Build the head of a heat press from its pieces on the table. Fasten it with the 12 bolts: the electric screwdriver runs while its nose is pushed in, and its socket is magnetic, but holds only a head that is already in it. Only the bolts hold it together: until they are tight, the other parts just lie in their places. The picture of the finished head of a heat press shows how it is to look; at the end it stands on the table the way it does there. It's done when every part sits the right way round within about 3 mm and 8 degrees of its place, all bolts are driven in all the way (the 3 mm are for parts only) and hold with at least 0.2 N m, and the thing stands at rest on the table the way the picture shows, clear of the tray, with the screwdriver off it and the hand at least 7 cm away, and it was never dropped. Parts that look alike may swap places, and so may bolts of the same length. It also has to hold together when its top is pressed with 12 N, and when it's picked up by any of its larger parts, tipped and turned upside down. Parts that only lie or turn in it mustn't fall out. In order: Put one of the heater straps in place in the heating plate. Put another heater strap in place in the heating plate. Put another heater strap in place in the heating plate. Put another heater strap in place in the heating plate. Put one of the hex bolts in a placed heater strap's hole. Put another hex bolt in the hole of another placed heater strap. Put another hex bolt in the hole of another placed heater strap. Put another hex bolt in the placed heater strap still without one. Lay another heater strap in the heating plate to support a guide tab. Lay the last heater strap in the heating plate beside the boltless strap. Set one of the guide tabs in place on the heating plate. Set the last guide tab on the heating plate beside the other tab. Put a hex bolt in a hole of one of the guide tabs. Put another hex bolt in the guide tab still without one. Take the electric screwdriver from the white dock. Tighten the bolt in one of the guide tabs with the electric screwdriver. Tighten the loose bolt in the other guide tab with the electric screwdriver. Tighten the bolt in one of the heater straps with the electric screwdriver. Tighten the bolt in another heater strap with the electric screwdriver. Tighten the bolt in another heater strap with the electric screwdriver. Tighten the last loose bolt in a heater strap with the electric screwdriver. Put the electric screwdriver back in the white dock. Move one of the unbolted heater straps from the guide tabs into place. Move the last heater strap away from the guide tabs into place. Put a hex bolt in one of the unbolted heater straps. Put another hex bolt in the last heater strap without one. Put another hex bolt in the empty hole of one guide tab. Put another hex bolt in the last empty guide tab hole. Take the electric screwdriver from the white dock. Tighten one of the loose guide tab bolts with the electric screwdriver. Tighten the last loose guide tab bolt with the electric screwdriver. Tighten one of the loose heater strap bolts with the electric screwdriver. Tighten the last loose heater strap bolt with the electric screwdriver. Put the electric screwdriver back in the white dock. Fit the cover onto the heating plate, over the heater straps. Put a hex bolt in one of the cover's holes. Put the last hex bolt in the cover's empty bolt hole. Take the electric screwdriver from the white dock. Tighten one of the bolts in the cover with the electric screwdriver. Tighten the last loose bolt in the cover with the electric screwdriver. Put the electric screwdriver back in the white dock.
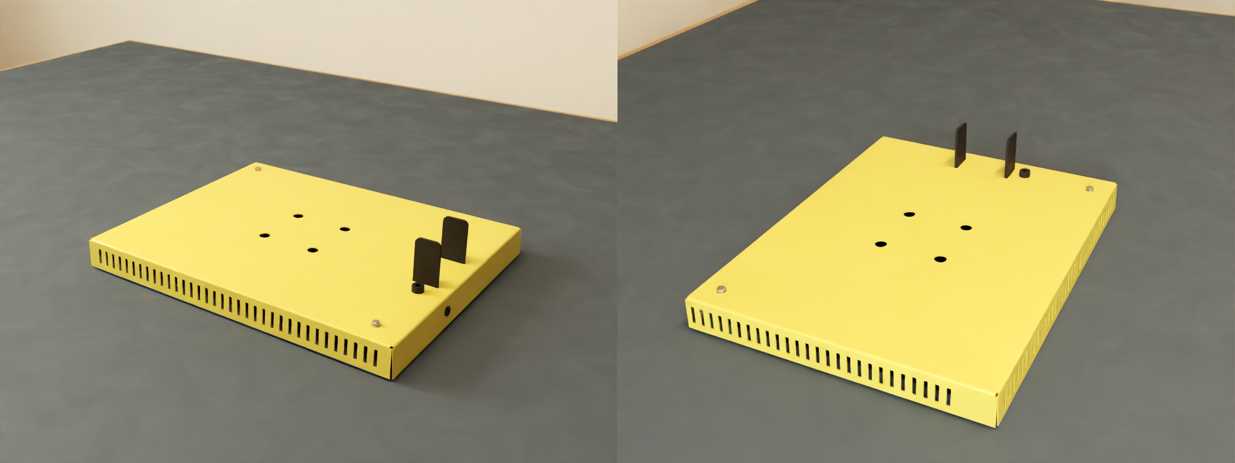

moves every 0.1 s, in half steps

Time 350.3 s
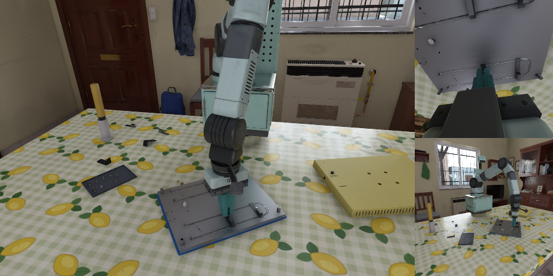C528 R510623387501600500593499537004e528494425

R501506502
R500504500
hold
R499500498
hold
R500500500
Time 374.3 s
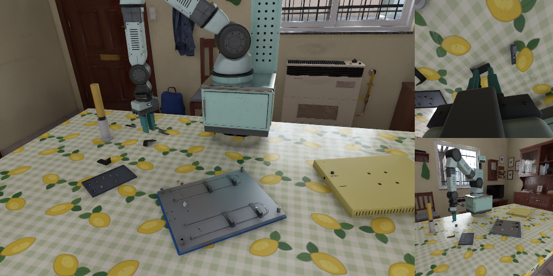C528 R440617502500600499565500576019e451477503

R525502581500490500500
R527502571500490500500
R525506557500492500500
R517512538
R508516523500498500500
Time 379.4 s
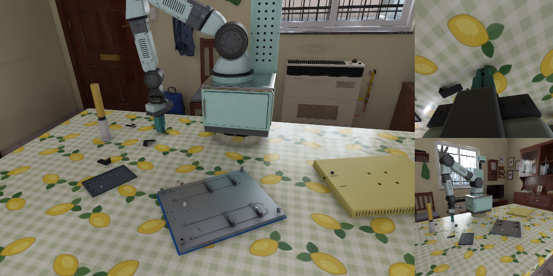C528 R447627520500600500560501580007e445487519

R498482495500498500500
R494474487499496498500
R484470474499492498500
R473466459500488500500
R467464445500484500500
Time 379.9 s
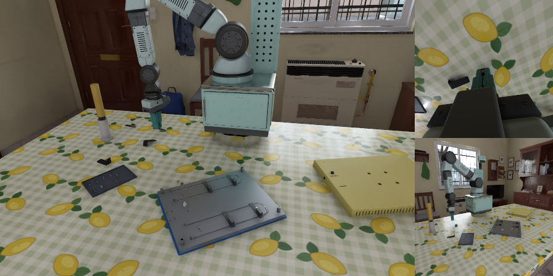C528 R445621516500600499557500582007e449480515

R464464433500482500500
R464468424500480500500
R463472416500480500500
R466476412500480500500
R470478406500480500500e515492445
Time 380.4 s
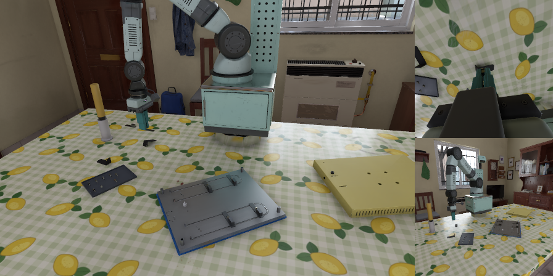C528 R435612495500600500540500592007e454474499

R478484407500480500500
R483488407500480500500
R488492403500480500500
R493492400500480500500
R500494395498478501500
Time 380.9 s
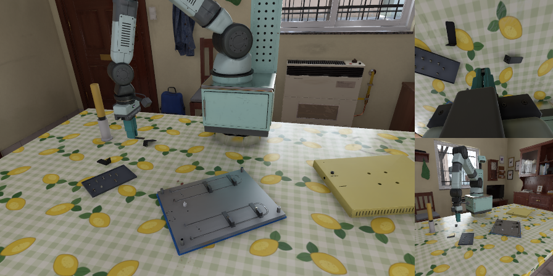C528 R430609470500600500523500597007e457475484

R505494393498480501500
R511496392500480500500
R517494390500480500500
R522496392498480501500e521512445
R528498389498480501500
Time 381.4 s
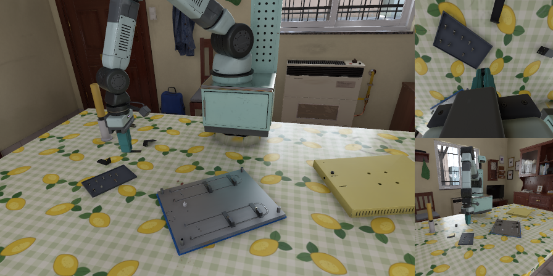C528 R434608443500600500505500600007e462477469

R534500393500480500500
R538500389500478500500
R546504392500478500500
R555506397500480500500e530522445
R569510393498480501500
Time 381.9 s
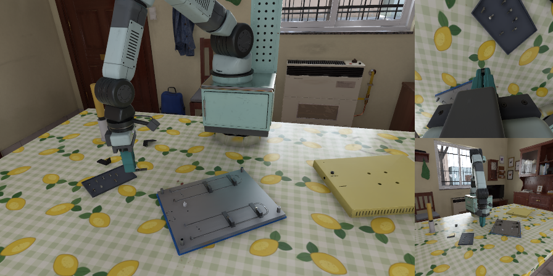C528 R445609415500600500487500599007e470482454

R573514398498480501500
R582520398500478500500
R583524400500480500500
R584528408500480500500
R575530423498482501500
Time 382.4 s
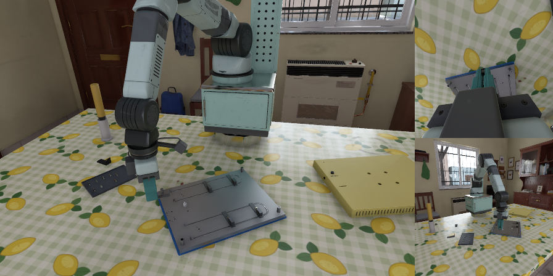C528 R464614390500600500469500595007e482491438

R562532442498486501500
R543532459498492501500
R523528479500496500500
R509524491
R502516499
